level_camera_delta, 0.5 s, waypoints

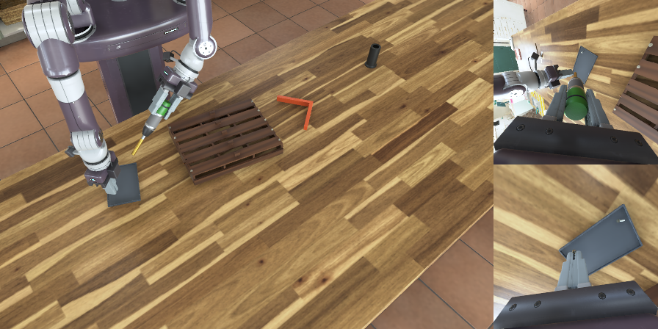R -385 975 702, 2 100 1, 19 -1 98, 2. L -239 807 853, -57 71 -41, 66 70 29, 33. Base. Camera 1022, 1 77 63, 100 -1 0

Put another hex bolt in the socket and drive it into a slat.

R511483520520591482498 L493504494499500500467 B500500500
